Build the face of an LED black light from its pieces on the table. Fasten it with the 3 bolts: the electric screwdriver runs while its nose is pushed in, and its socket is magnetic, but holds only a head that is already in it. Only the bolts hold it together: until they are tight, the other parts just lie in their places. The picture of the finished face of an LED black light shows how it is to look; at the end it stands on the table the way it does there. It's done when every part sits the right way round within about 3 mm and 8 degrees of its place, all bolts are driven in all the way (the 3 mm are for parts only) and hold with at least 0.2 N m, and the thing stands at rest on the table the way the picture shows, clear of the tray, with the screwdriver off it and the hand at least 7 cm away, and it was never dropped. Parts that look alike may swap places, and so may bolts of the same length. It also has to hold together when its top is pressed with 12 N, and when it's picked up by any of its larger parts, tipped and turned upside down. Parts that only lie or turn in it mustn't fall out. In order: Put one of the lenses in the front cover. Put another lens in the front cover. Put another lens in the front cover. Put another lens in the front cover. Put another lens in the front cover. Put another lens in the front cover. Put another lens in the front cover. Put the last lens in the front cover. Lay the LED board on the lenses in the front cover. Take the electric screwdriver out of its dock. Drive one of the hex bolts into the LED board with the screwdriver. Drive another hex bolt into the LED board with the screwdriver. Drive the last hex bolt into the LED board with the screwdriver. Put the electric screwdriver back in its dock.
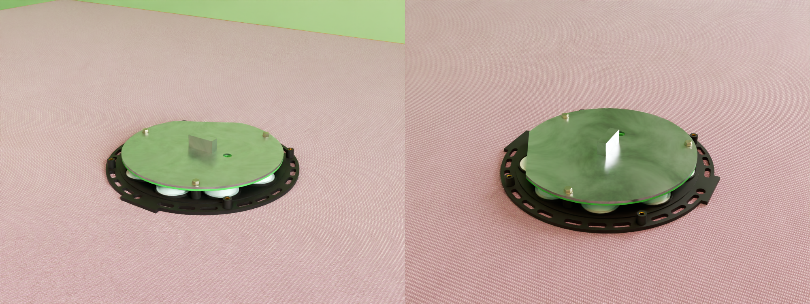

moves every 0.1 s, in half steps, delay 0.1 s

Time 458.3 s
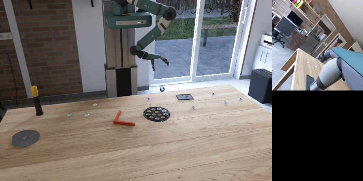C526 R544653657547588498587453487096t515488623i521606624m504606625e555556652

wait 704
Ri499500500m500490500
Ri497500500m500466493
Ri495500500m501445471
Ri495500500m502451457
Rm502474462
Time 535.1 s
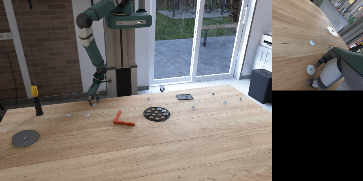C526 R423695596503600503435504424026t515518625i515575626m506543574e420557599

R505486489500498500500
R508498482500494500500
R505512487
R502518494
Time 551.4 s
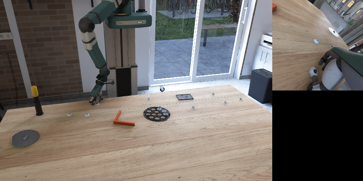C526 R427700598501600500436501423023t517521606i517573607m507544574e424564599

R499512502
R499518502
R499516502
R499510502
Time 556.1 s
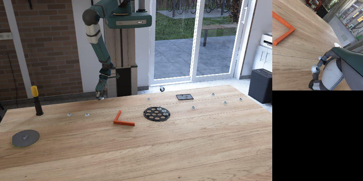C526 R441686586495600501463499407014t517528606i517567607m507545563e437551585

R571500456500464504500
R572504459500464504500
R576504465500464504500
R580502469500466504500
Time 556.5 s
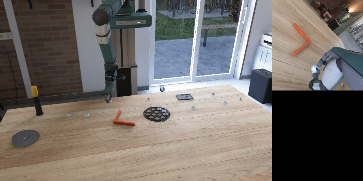C526 R454686578491600500485499401014t517528607i517567607m507545563e450550581

R583500472498464504500
R587500478498464506500
R589500483498464504500
R590500488500464504500
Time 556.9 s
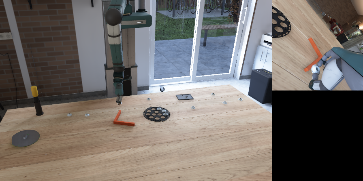C526 R471686573487599497513498401014t517528607i517567607m507545563e467550577

R589498490498464506500
R591498490498464506500
R592500498498466504500
R592500504498466504500
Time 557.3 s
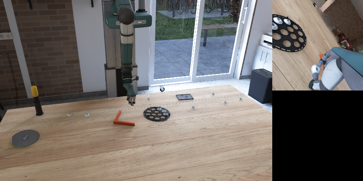C526 R490686570484598492539499408013t517528607i517567607m507545563e485549578

R593500511498464506500
R595498516496464505500
R595500521497464503500
R591506525497466503500
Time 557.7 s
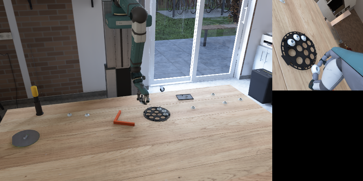C526 R512686573483597484564499424013t517528607i517567607m507545563e507548584

R583520529497468503500
R569534527497474503500
R542542518499484502500
R520540509500494500500
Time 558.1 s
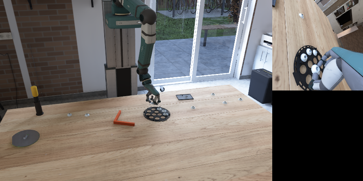C526 R525691577484596479577499437013t517528607i517567607m507545563e516552589

R507532505
R501520503
R501510503
hold
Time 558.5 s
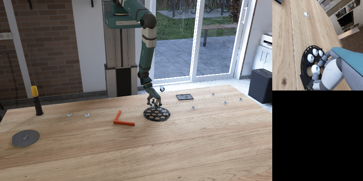C526 R526697578484597479578499438013t517528607i517567607m507545563e517559592

R500500500
hold
hold
Rt500505498
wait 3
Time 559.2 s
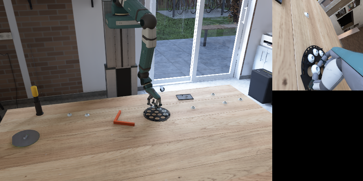C526 R526697578484597479578499438014t517527607i517567607m507545563e517559592

hold
R498504499
R496510500
R496512500
R497512501
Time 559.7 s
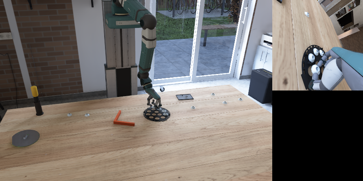C526 R526698578484597479578499437014t517527607i517567607m507545563e516560592

R499508502
R501504503
hold
R501502503
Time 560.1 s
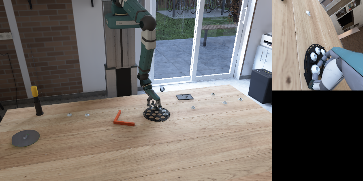C526 R526700578484597479578499437014t517527607i517567607m507545563e516562593

hold
hold
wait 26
Rt499506498
hold
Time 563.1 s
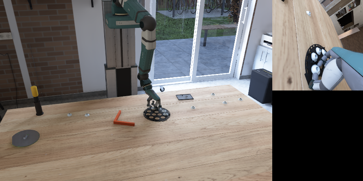C526 R526701578484597479578499438014t517527607i517567607m507545563e516562593

hold
Rt501505498
hold
hold
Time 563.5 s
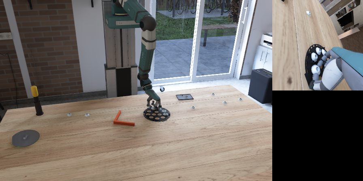C526 R526701578484597479578499438013t516528607i517567607m507545563e516562593

hold
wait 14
Rt501506498
hold
hold
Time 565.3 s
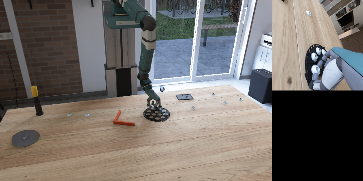C526 R526701578484597479578499438013t516527607i517567607m507545563e516562593

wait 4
R502500501t501504498i501496498
Rt500501500i500499500
Rt500499500i500501500
R500502500t499497500i499503500
hold
